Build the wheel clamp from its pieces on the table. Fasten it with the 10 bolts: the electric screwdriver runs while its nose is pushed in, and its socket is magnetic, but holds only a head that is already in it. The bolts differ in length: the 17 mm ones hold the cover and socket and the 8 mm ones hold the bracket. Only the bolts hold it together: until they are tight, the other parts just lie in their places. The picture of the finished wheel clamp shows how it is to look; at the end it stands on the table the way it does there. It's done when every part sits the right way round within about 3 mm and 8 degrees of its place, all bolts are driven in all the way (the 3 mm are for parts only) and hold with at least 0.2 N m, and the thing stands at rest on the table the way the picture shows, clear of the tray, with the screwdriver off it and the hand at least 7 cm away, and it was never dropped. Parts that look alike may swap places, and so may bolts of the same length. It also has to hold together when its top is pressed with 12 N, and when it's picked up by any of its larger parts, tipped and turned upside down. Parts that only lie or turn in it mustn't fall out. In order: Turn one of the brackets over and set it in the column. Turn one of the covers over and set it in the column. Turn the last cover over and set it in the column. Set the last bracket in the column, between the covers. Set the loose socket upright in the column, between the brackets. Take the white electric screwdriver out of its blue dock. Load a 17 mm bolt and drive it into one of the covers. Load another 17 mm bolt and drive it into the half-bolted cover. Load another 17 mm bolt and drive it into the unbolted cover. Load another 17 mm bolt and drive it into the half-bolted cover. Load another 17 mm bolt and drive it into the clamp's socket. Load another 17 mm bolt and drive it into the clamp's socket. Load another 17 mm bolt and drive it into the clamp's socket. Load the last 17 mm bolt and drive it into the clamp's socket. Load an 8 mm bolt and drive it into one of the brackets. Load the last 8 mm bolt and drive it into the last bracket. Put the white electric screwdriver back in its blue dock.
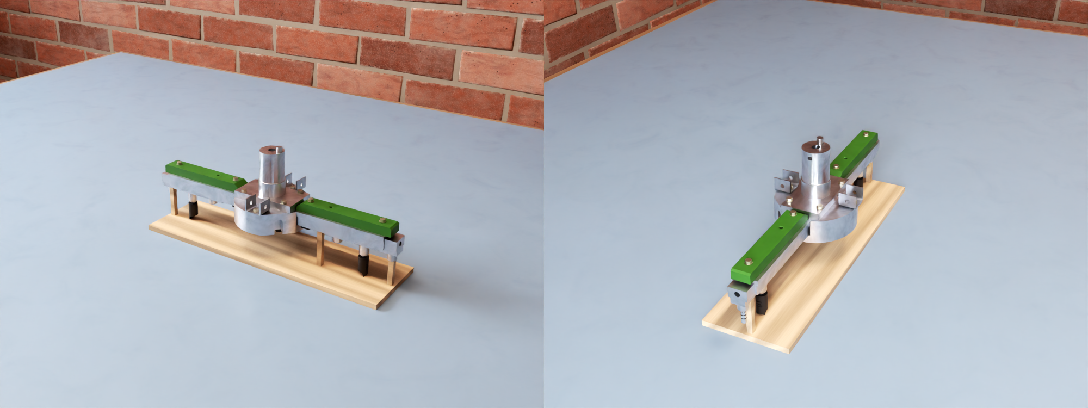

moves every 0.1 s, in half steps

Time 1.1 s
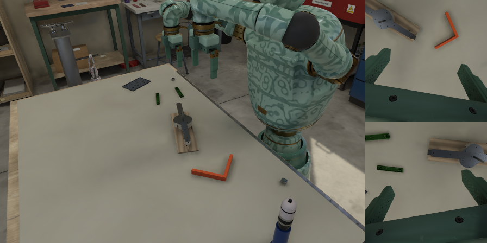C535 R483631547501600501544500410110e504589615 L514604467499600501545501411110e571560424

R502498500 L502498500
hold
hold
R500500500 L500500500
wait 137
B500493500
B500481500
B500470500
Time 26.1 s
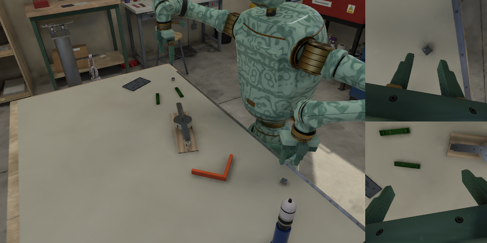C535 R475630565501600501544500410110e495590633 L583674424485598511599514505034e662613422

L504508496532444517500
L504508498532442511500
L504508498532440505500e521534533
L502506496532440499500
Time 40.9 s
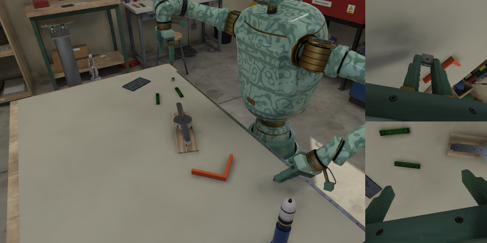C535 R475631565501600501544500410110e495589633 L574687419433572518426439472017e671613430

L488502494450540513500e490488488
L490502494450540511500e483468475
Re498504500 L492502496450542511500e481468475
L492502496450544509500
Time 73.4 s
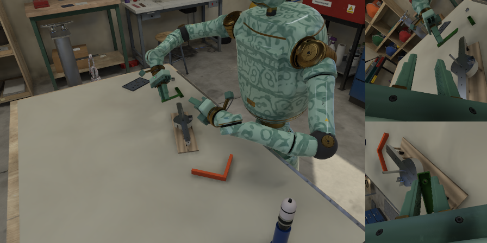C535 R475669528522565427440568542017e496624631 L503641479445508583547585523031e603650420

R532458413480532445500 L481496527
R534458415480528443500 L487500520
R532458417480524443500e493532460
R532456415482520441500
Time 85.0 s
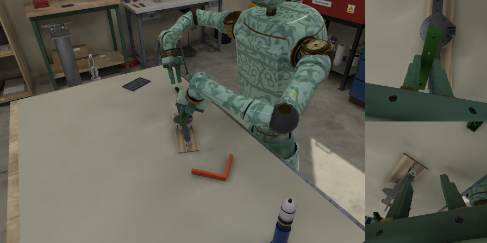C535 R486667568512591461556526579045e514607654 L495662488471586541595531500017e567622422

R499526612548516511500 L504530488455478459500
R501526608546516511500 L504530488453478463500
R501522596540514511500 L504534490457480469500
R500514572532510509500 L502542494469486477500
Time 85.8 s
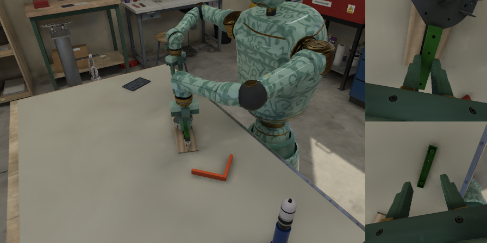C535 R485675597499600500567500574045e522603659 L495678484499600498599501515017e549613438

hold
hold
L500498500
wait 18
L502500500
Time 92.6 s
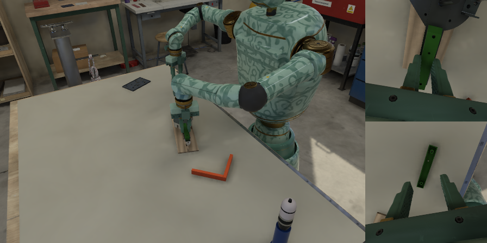C535 R485675597499600500567500575045e522603659 L495680485499600498599501515017e549614438

hold
hold
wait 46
L500500500500500500515
L500500500500500500508
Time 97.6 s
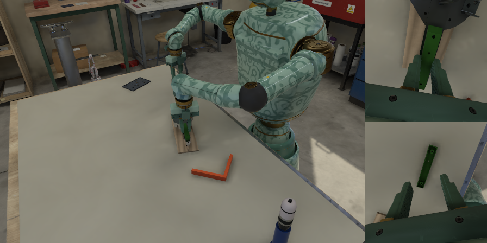C535 R485675597499600500567500575045e522603659 L495680484499600498599501515029e549614438

hold
R500500500500490500500 L500486500
R500502502500474502500 L500464500
R500506504500458502500 L502450500512496506500
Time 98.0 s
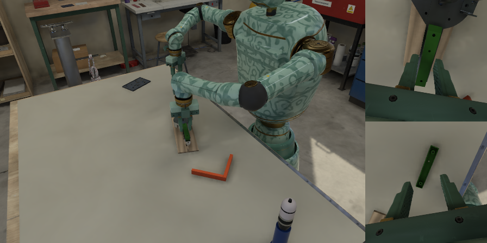C535 R485675597499600500560501580045e522603659 L495677484499600498599501515025e549612438

R500508506500444500489 L502446498530490517500
R500508504502436500500 L502454496545482523500
R500510504502432500500 L502466492553478526500
R500510506500430500500 L502476492557474524500e590578443
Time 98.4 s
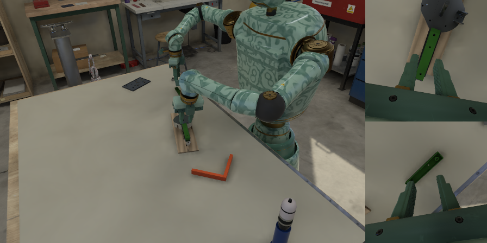C535 R486677599499600501517500599034e522603659 L496667483483595527596509528025e562618425

R500508506500430500500 L502476490559470520500
R500508506500432500500 L504476488560466514500
R498510506500432500500 L504474488560464506500
R498510508500432500500 L504476486562464498500
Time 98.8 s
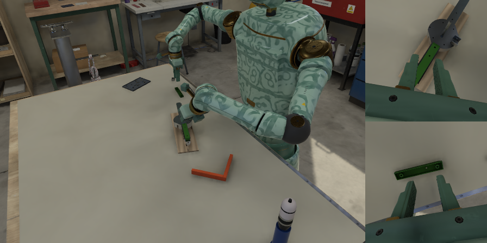C535 R485679601499600500465500594034e522603659 L496662481464574557585501553025e580633418

R500510508500432500500 L504476486560466492500
R500510506500432500500 L506476486558466486500
R500508506500432500500 L508476486559468480500
R500510506500432498500 L506478486559472474500
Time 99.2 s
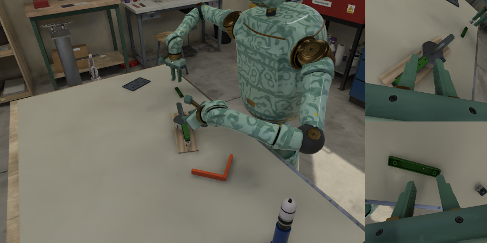C535 R485682603499600499423500564034e522603659 L498656478453549574567466566025e592643418

R498510506500432498500 L504480486557474468500
R498510506500430500500 L506482486555476464500
R500508506500430500500 L506482486553478462500
R500508506500432500500 L506480486553480460500
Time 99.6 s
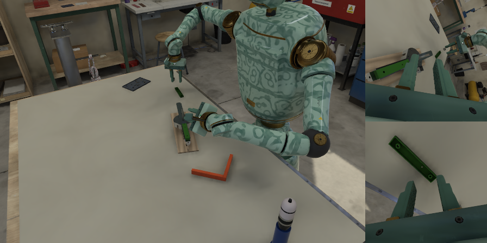C535 R484684605501600500401501517034e522603659 L499652475449530581541426553025e597648420

R500510506500432498500 L506482486551484457500
R500520506500440498500 L506484486549486455500
R500534506500456500500 L506484486547488453500
R500540504500474500500 L506484486545488451500
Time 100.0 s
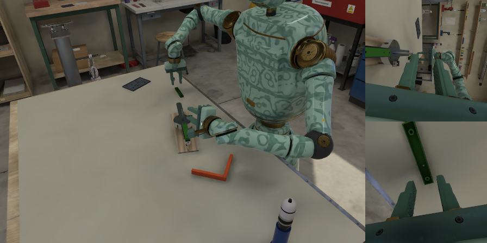C535 R484689606502600500404502473034e521604659 L500648472448516584506403523025e600650420

R500538500 L506486488543490449500
R500528500500498500500 L508486488543492449500
R502512500 L506488488541494451500
L504490490535494459500
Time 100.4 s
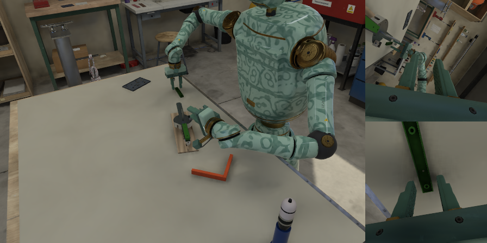C535 R483695606502600500405502469034e520606658 L501645469447509585468406490025e603649419

L504492494525496471500
L504494496515498482500
hold
hold
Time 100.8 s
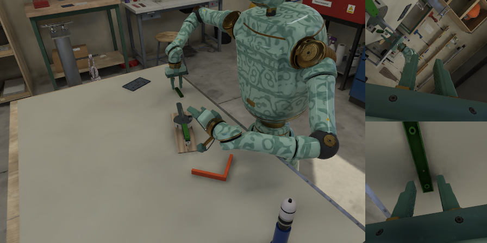C535 R484695606502600500405502469034e520606658 L502644468447507584454414478025e604649419

hold
L500500502500500500500
hold
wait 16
R500502500
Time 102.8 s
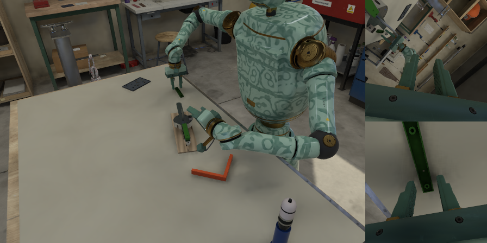C535 R483695606502600500405502469034e520606658 L502644468447507584454414478025e603649419

R500508502498500502500
R502512502
R502512502
R500510500
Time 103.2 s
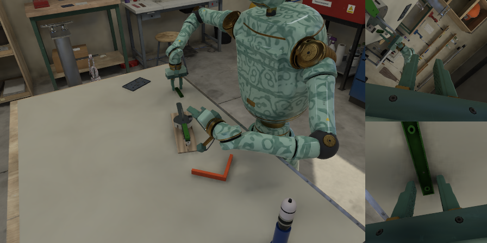C535 R484697607501600499405501469034e520607658 L502644468447507584454414478025e603649419

R500506500
hold
hold
R502500500498500500466
hold
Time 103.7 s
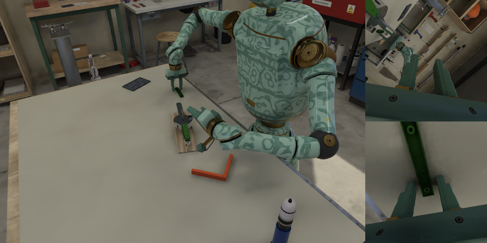C535 R484698606501600499405501469029e520607658 L502644468447507584454414478025e603649419

hold
R500498500
hold
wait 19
R502496500 L500498502500500500506
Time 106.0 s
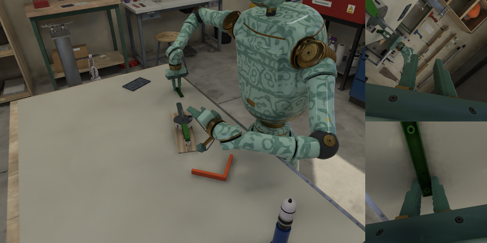C535 R484698606501600498405501469017e520607658 L502644468447507584454414478027e603649419

R502478500 L490500516
R500458494496502498500 L479502533
R503448466482506491500 L475502543
R510446434466510485500 L473502543
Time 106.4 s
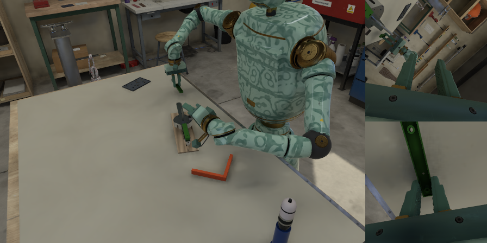C535 R484689601505599489404502472017e521604659 L497645475447507585454414478031e599650421

R513452410453516479500 L477502537
R513456394445520474500 L483502530
R513458390447524470500 L490500516
R513458390449526467500
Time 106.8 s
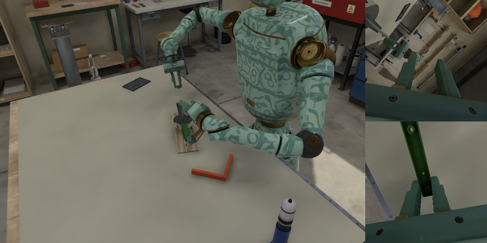C535 R488680578519586452402513485017e519605658 L494645480447507584454414478031e594651423

R513456390453528465500
R513456392459528461500
R513456396463530457500
R513458396467530453500
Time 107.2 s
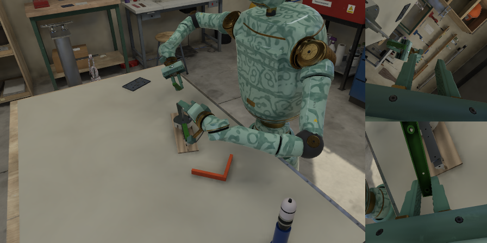C535 R491670554528561426408539498017e514612653 L494645480447507584454414478031e594651423

R513458396473530449500
R511456396480528445500e463538461
R511456398484528440500
R511458402488526438500
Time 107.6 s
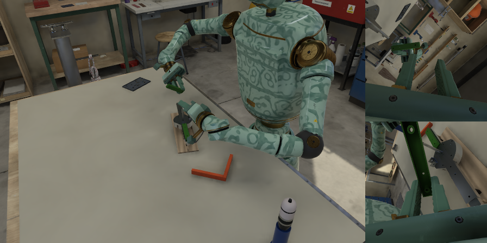C535 R493660532531537412433574507017e506620645 L494645480447507584454414478031e594652423

R511460406492522438500
R511460410498520436500
R511464412502518434500
R510466414504516434500
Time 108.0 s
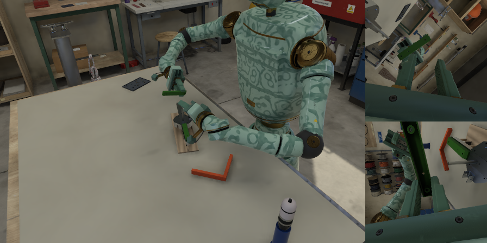C535 R495651512533520408477596513017e499628634 L494645480447507584454414478031e594652423

R508468416508514434500
R508470420510512434500
R510472426512510436500
R508474432512508440500
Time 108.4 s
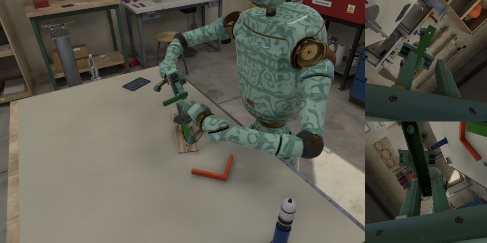C535 R497644495533511406525595520017e492631620 L494645480447507584454414478031e594652423

R506478446511506452500
R505486464507506466500
R503492482505504482500
hold
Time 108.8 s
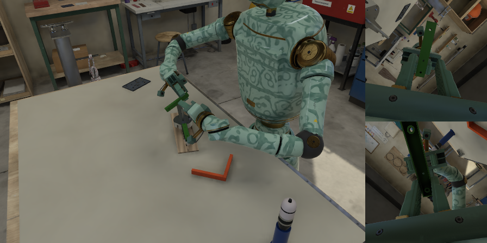C535 R497641489532508406545586523017e489630613 L494645480447507584454414478031e594652423

hold
R502500500
hold
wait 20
L496500510
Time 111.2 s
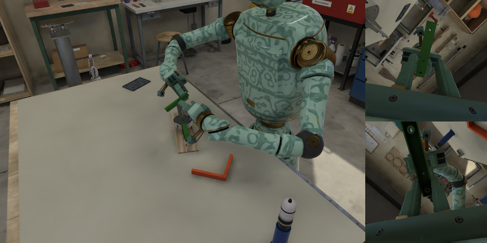C535 R497641488532509406545586523017e489630613 L494645480447507584454414478031e594652423

L487502524502498502500
L481504529504498502500
L483504530
L485500526
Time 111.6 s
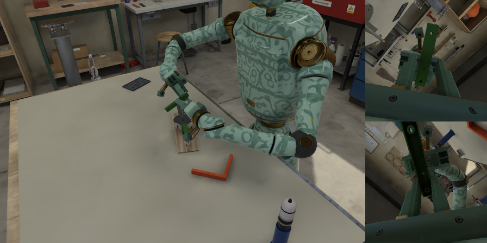C535 R497641488532509406545586523017e489630613 L490646486446505584455414476031e591654426

L487500520
L492500514
hold
hold
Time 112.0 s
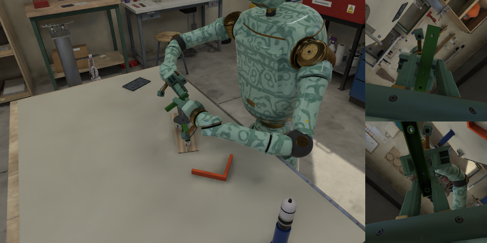C535 R497641488532509406545586523017e489630613 L488646489446505584455414476031e588654427

L502498500500500500469
hold
hold
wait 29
R502500502500500500514
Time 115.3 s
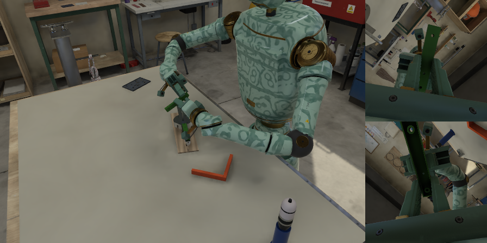C535 R497641488532508406545586523017e489630613 L488646489446505584455414476017e588654427

hold
hold
R500498500
R498498508
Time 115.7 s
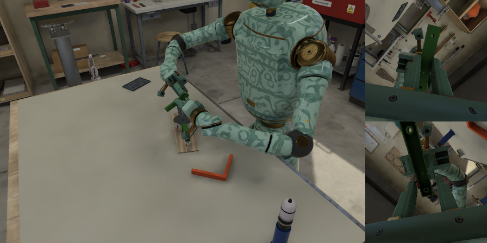C535 R497641489532508406545586523031e489630613 L488646489446505584455414476017e588654427

R491496526
R485496548
R482498564504500500500e513474552
R484504576512500502500
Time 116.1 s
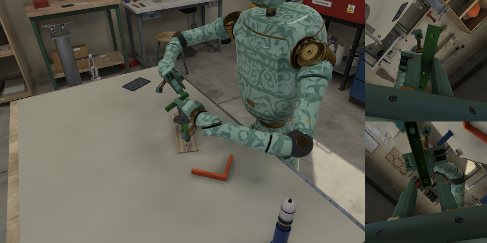C535 R494641498532510406545586524031e492628621 L488646489446505584455414476017e588654427

R485514588520500505500
R487522598528500505500 L502502504496500502500
R487526604532500505500 L500504512484504510500
R489528606536500507513 L499506520469506517500
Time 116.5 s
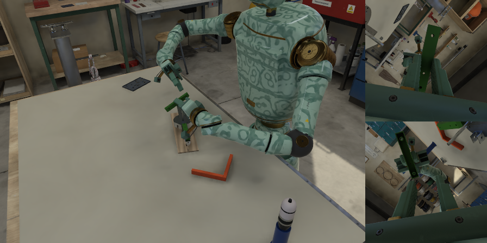C535 R491645518530528409543582539031e497616636 L488647490447507584457412481017e588653427

R489528606536500507500 L499512530457510525500
R491528606536502507500 L501514536449514529500
R489528606536502507500 L501514538445516530500
R489526608536502507500 L501514538443518532500
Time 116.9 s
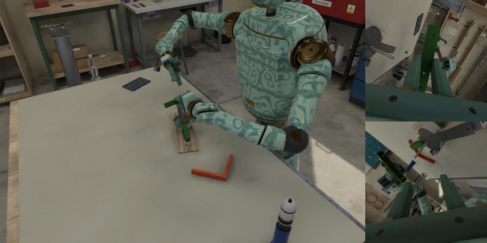C535 R489652541526552419540571558044e508608649 L488650497451527583477404518017e582647425

R487526608536502507500 L499516536445522530500
R487526606536502507500 L501514536447526529500
R487526608536504507500 L501514534447530529500
R487526610536504507500 L501514534449532527500
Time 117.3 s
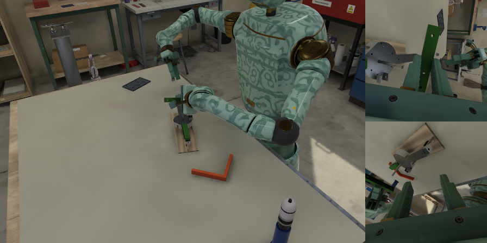C535 R486658564521572434538556574044e518605657 L488653505458549576506418556017e572637425

R487524612536504507500 L501514536451534525500
R485522612536504509500 L501512536451538525500
R485524612536504509500 L503512534451540525500
R487524612536504509500 L503512534453542521500
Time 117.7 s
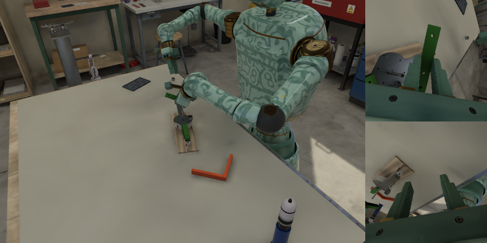C535 R483664589514588454538538584044e528603662 L488657513466568565539447575017e561627429

R487524610536506509500e534498515 L503510534457546519500
R485524610536506511500 L503510534460548517500
R485524612536506511500 L503512534460550515500
R487524612534506511500 L503512532462552513500
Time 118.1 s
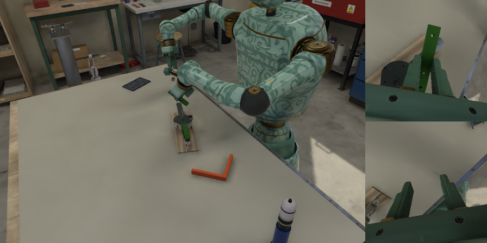C535 R480669613506597477540519590044e535601665 L489660520478583552571477567017e550616438

R485522606534506511500 L503510532464552511500
R487518594530504509500 L503510532464554509500
R490512572524504507500 L503510532466556507500
R495506548516502506500e508502502 L501516528472552505500
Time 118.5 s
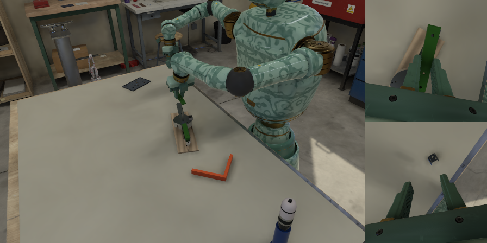C535 R477674633500600497543503590044e539599666 L489662527489593534593497535017e541606452

R497502522 L501532520478540503500
L502546514486526502500
R500500498502500500500 L502552508494512502500
L500546502498504502500
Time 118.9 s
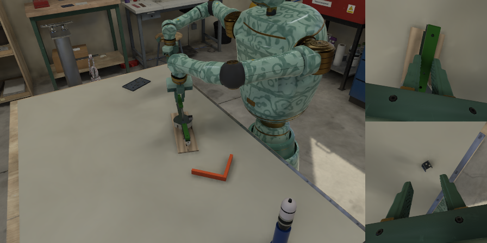C535 R477674636498600501543500590044e540599666 L489671531495597525599502514017e538607462

L500540500
L500530500
hold
hold
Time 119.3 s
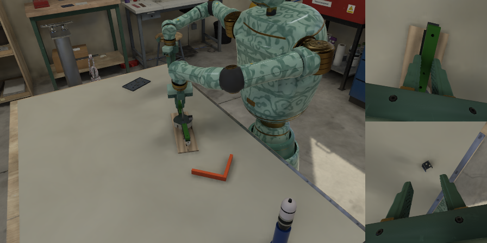C535 R477674636498600501543500590044e540599666 L489678531494597525599502514017e538611463

L500498500
hold
hold
hold
hold
hold
hold
hold
hold
hold
hold
hold
hold
hold
hold
L502500500
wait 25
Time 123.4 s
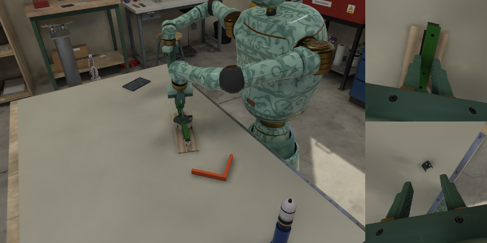C535 R477674636498600501543500590044e540599666 L489678531494597525599502514017e538611463

L500502500500500496500
hold
L502502500500500496500
hold
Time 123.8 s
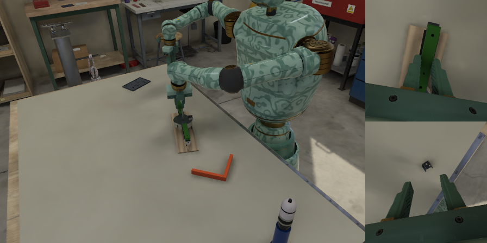C535 R477674636498600501543500590044e540599666 L489679531497597525599499514017e538611464

L502504498
L502506498
L500504500
hold
hold
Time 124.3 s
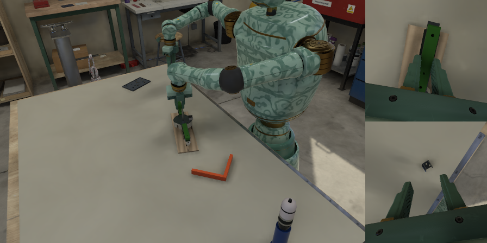C535 R477674636498600501543500590044e540599666 L489679531497597525599499514017e538612464

L502502500
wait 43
L502502500498500500515
L502502500498500500508
hold
